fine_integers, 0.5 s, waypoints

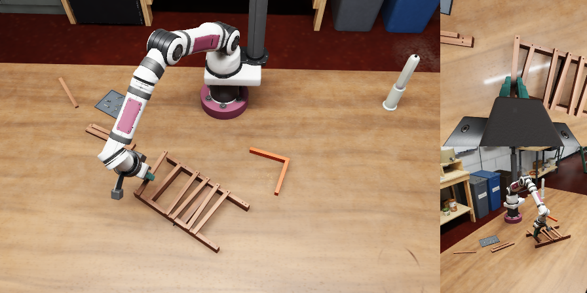R 362 -207 83, -30 12 -95, 37 93 0, 12. Camera 903 62 1084, -55 -5 -84, -6 100 -3
36202,-20677,8323,-5297,-27655,-818,1238

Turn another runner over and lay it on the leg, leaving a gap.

36725,-17890,6065,-7807,-27072,-1375,955
